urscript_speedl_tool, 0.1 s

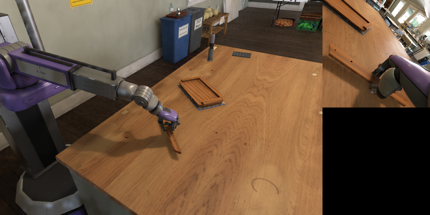R 22 652 757, -1 100 -1, 98 1 20, 22, tips 14 28 122, 24 64 123, 6 66 123, -8 28 68, -16 30 59. Base. Camera 698, -1 58 82, 100 2 0

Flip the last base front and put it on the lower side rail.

speedl(in_tool([0.152, 0.098, -0.108, 0.00, 0.00, -0.06]), a=5)
rq_move(236)
set_thumb([0.000, 0.000, 0.000])
set_index([0.000, 0.000, 0.000])
set_middle([0.000, 0.000, 0.000])
set_ring([0.000, 0.000, 0.000])
set_little([-0.007, 0.010, -0.011])
set_base([0.000, 0.000, 0.00])
